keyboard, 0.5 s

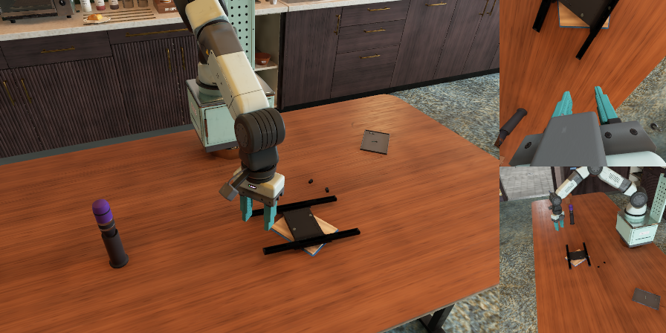R 14 561 566, -1 100 0, 86 0 -51, 45. Camera 1505, 0 59 80, 100 1 0

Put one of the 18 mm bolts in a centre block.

> d103 f18 w36 q15 x3
